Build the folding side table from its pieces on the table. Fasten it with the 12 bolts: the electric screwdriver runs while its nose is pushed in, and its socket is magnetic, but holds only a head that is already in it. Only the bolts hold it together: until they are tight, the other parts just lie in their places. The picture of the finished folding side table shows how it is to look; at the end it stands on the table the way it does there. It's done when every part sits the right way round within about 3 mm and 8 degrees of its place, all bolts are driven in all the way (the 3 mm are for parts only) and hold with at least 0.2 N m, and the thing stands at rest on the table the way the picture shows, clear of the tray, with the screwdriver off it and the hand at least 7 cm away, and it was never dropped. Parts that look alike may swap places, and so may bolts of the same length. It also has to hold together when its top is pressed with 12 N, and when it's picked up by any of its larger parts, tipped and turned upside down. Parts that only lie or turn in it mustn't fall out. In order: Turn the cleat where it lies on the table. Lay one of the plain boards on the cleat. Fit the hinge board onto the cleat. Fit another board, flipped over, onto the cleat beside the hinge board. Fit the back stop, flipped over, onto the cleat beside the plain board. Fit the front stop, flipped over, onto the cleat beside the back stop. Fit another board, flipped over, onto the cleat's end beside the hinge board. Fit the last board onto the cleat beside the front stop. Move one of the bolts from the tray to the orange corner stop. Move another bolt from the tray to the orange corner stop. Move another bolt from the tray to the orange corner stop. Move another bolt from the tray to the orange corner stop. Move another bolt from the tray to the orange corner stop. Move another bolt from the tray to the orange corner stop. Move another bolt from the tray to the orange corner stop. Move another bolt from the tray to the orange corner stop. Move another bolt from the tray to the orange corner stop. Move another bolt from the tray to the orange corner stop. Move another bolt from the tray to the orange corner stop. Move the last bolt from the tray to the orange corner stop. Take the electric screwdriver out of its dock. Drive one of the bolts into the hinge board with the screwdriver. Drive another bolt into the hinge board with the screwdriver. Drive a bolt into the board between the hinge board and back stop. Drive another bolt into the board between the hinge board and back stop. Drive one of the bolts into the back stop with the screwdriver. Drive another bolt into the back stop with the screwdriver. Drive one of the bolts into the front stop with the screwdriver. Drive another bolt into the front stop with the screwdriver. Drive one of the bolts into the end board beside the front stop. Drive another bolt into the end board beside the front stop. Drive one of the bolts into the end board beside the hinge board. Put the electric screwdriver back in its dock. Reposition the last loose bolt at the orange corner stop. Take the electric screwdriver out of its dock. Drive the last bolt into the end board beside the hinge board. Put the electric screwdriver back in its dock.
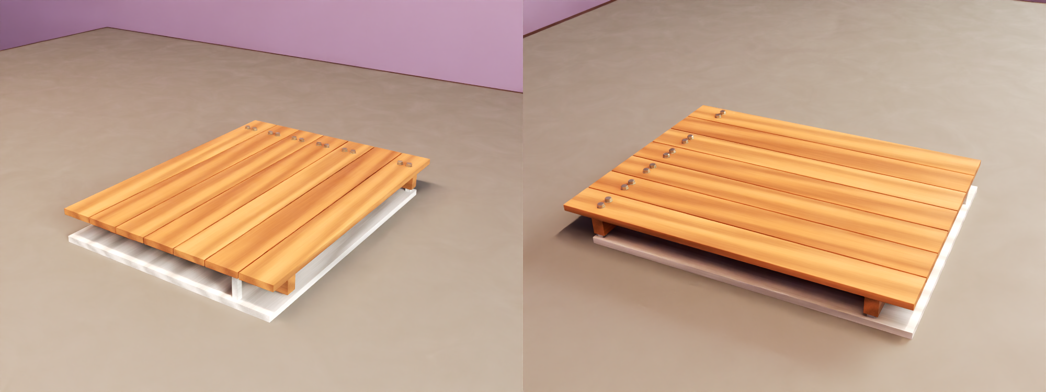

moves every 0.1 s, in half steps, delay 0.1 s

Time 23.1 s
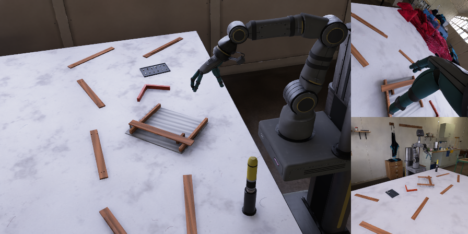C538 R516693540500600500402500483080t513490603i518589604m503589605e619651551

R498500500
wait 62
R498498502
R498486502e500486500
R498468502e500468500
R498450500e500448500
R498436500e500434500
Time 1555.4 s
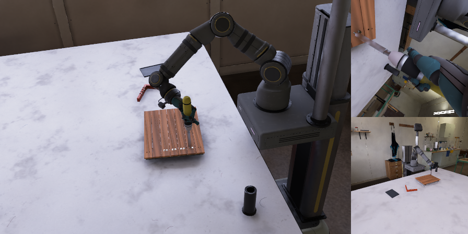C538 R496724524499542409600507502000t557580565i518526563m504524552e532656588

hold
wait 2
R500498500502500502500
hold
hold
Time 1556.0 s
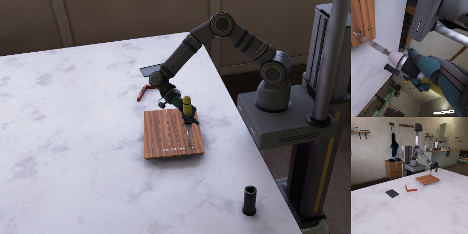C538 R496724524499542409600507502000t557580565i518526563m504524552e532656588

hold
hold
hold
hold
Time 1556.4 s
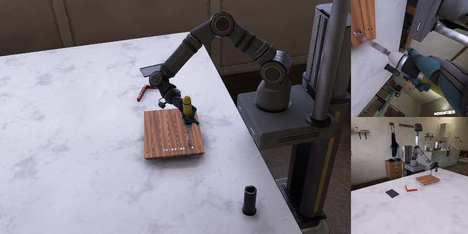C538 R496724524499542409600508502000t557580565i518526563m504523552e532656588

hold
hold
hold
hold
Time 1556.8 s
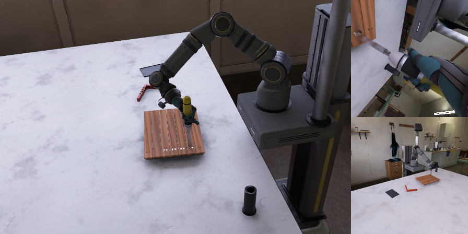C538 R496724524499542409600508502000t557580565i518526563m504523552e532656588

hold
hold
hold
R500500502
R500504502
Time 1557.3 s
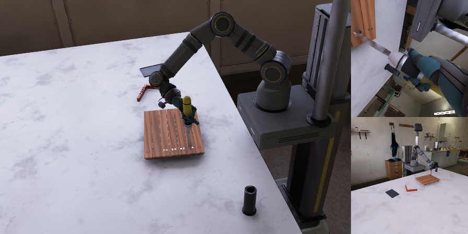C538 R496724524499542409600508502000t557580565i518526563m504523552e532656588

R500510502
R500512502
R500514502
R498514502
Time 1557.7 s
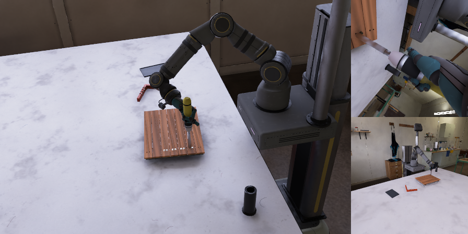C538 R496725524499542409600508502000t556580565i518526563m504523552e532656588

R498512500
R498506500i500499494
R500502500
hold
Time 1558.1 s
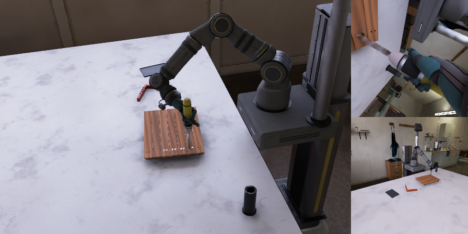C538 R496726524499543410600508502000t556580565i518526563m504523552e531657587

hold
R498504502
hold
hold
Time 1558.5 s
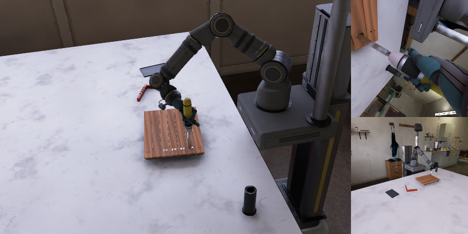C538 R496726524499543410600508502000t556580565i518525563m504523552e531657587

hold
hold
hold
hold
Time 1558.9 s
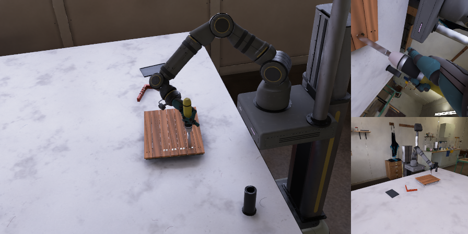C538 R496726524499543410600508502000t556580565i518526563m504523552e531657587

R498504500
hold
hold
hold
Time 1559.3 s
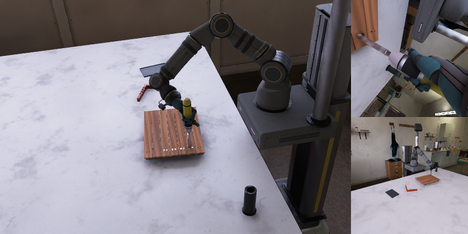C538 R496726524499543410600508502000t556580565i518526563m504523552e531657587

R500504502
hold
hold
hold
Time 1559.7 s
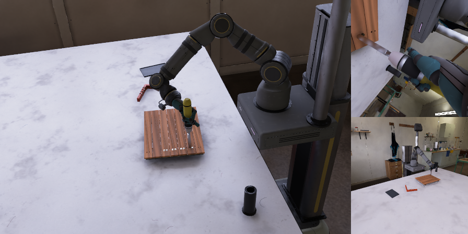C538 R496727524499543410600508502000t556580565i518525563m504523552e531657587

R498504500
hold
hold
hold
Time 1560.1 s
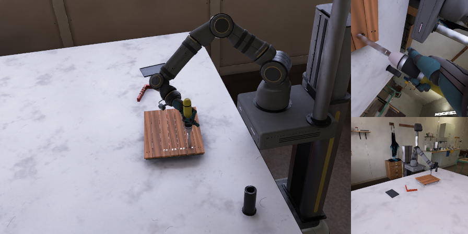C538 R496727524499543410600508502000t556580565i518526563m504523552e531657587

hold
R498504502
hold
hold
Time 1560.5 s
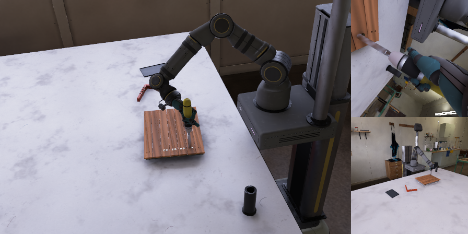C538 R496727524499543410600508502000t556580565i518526563m504523552e531657587

hold
R500504500
hold
hold
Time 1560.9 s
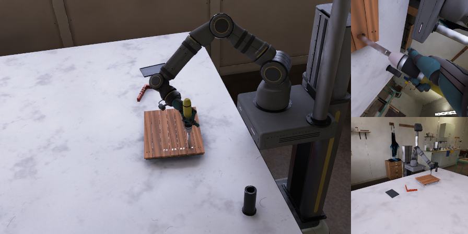C538 R496727524499543410600508502000t556580565i518526563m504523552e531657587

R498504502
R498504502
hold
hold
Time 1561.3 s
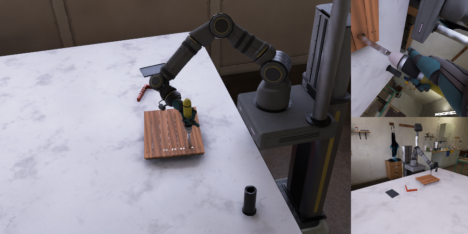C538 R496727524499543410600508502000t556580565i518526563m504523552e531657587

hold
hold
R500504500
hold
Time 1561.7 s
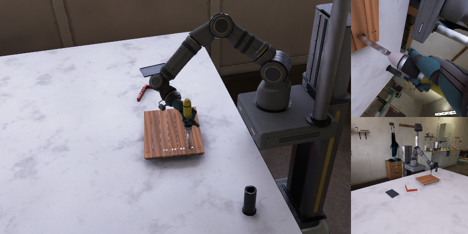C538 R496727524499543410600508502000t556580565i518526563m504523552e531657587

hold
R498504502
hold
hold
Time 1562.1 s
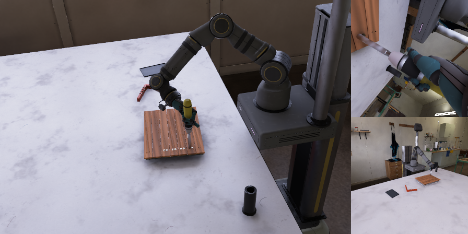C538 R496727524499543410600508503000t557579566i518526564m504524553e531657587

hold
Re503472394
hold
hold
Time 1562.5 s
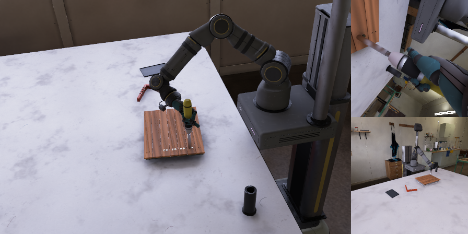C538 R497728524500544410600506503000t556580566i517525563m504523552e531655580

hold
hold
hold
hold
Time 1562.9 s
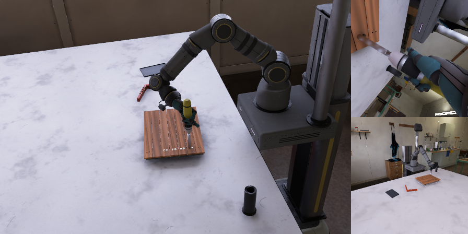C538 R496727524499543410600508502000t556580566i518526563m504523552e531653574

hold
hold
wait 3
R498498500
R500494500
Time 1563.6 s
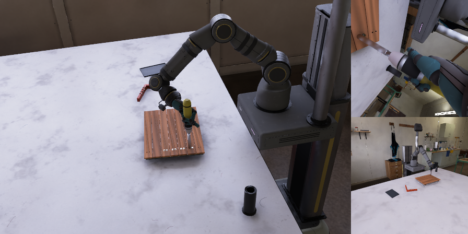C538 R496727524499543410600508502000t556580566i518526563m504523552e531653574

R514494497501500512500
R530498494504500526500
R543504491507500538500
R549506491509498543500
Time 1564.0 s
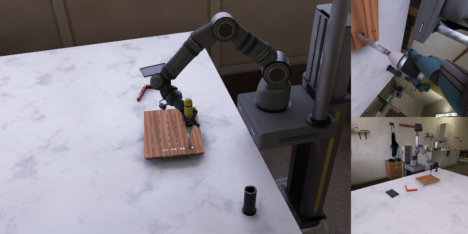C538 R498727523495544410599514502000t556580566i518526563m504523552e536648573

R551510490511498545500
R551514490511498545500
R548514493511500541500
R542514493509500538500
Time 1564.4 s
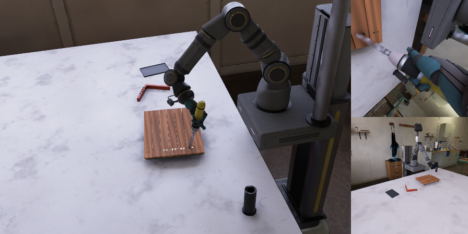C538 R506728522485546413593537504000t556580566i518526563m504523552e547640572

R532510496506500528500
R522502497505500518500
R514492497
R510484497502500504500
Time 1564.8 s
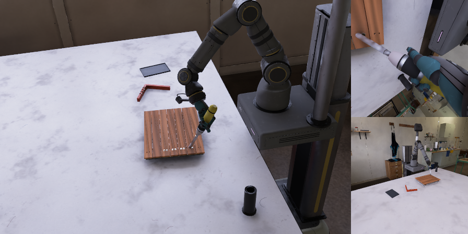C538 R510730521478546414587550505000t557580566i518526563m504523552e552636571

R508474499
R508468499
R506472500
R504482500
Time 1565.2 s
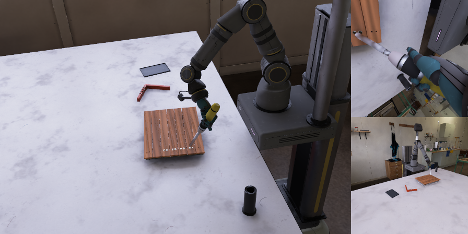C538 R512726520477546414586551505000t557580566i518526563m504523552e557634570

hold
hold
hold
hold
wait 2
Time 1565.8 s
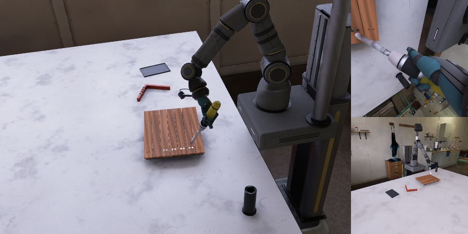C538 R512725520477546414586551505000t557580566i518526563m504523552e558634570

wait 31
R498500506502498500500
R495500516506498502500
R492504533510496503500
R484506555519492507500
R479510576527488508500
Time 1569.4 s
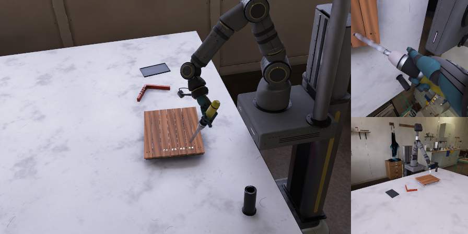C538 R512725523478549415585552508000t557580566i518526563m504523552e558634570

R474514590533486512500
R471516598535484512500
R471520604537484514500
R469522608537482514500
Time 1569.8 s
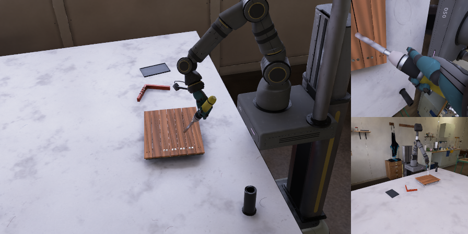C538 R508728536481560422581554522000t557580566i518526563m504523552e558634571

R469522608539482513500
R467522608539480513500
R467522610539480513500
R468524612539478513500
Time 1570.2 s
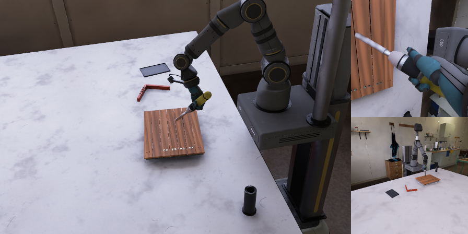C538 R503733555484574435573553542000t557580566i518526563m504523552e556635572

R466526615541476511500
R466526617541476511500
R466526621541474511500
R466526623543472511500
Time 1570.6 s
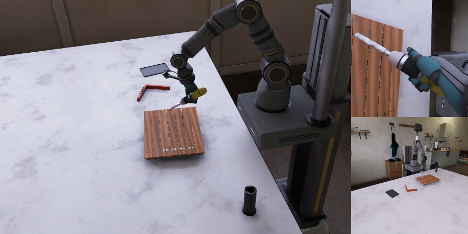C538 R498737574486585449564547561000t557580566i518526563m504523552e552636573

R463528629543470511500
R461528631545468511500
R459528635543466509500
R461526635543464507500
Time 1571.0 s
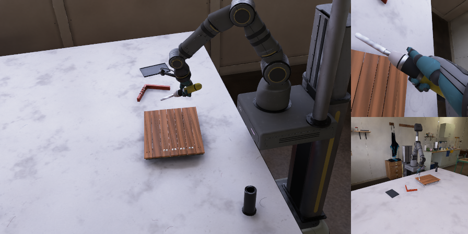C538 R493742594488594467550534579000t557580566i518526563m504523552e547639574

R461528635542462505500
R461528635542460505500e457530513
R461528633540460503500
R462532625536462502500
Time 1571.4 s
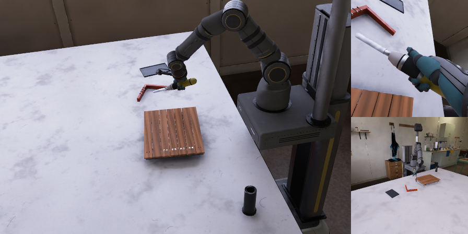C538 R487747615491599485532517593000t557580566i518526563m504523552e541644576

R463538609532468500500
R468546584524474500500
R472552556516482501500
R480550531
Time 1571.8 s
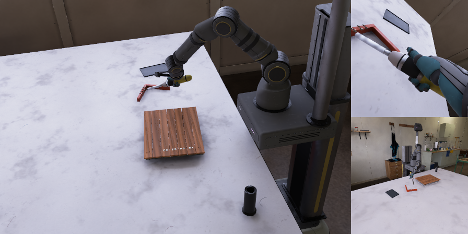C538 R482753630493600498517503598000t557580566i518526563m504523552e533651578

R485540515
R490526505
R494512502
hold
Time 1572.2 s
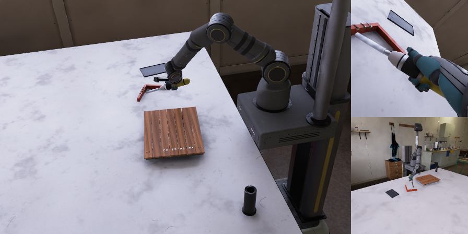C538 R480759632493600499515502599000t557580566i518526563m504523552e530655579

hold
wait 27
R498498500
R494498500
R490500499498502500500
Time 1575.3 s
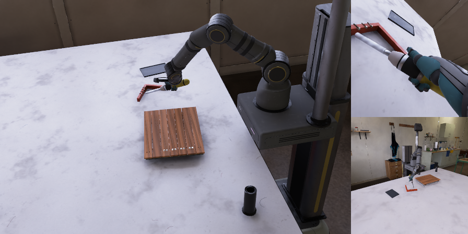C538 R480759632493600499515502599000t557580566i518526563m504523552e530656578

R488500499
R486502501
R486502503
R486502503
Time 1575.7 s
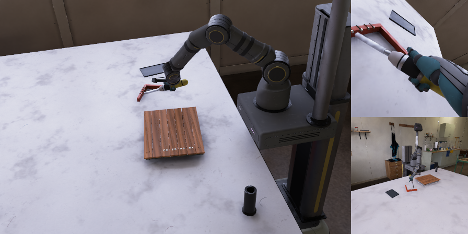C538 R478760632493600498516503599000t557580566i518526563m504523552e529657579

R486502503500500502500
R488500503
R492500503
R494500502
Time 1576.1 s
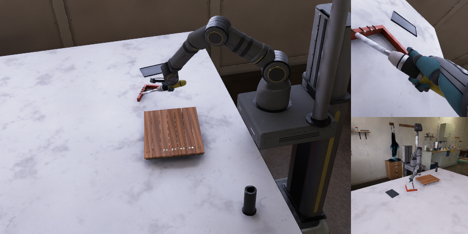C538 R476760633492600498516503599000t557580566i518526563m504523552e528658580

R494498502
hold
R496498500
R496500500
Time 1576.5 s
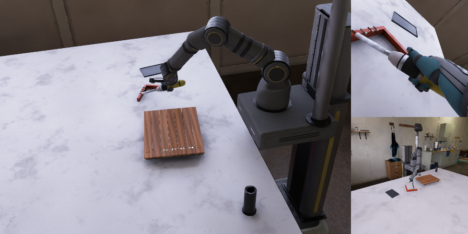C538 R475760633492600498516503599000t557580566i518526563m504523552e528659580

R496500500
hold
R496498502
R500496500
hold
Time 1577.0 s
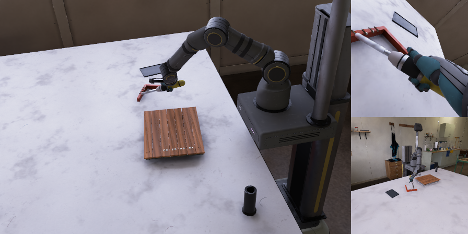C538 R475761633492600499516503599000t557580566i518526563m504523552e527659580

hold
hold
R500498500
hold
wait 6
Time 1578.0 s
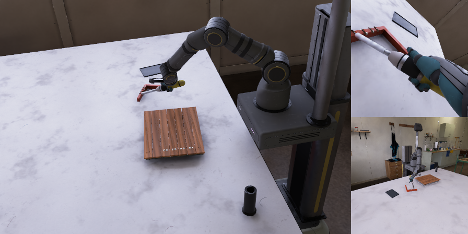C538 R475761633492600499516503599000t557580566i518526563m504523552e527659580

hold
hold
hold
hold
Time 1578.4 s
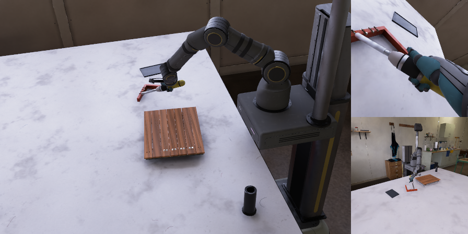C538 R475761633492600499516503599000t557580566i518526563m504523552e527659580

hold
hold
hold
hold
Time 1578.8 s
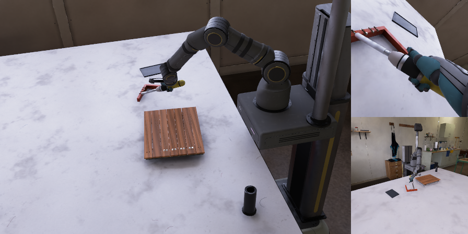C538 R475761633492600499516503599000t557580566i518526563m504523552e527659580

hold
hold
hold
hold
hold
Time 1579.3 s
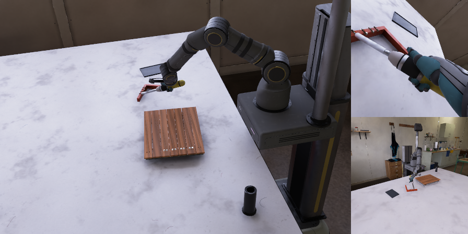C538 R475761633492600499516503599000t557580566i518526563m504523552e527659580

hold
hold
hold
hold
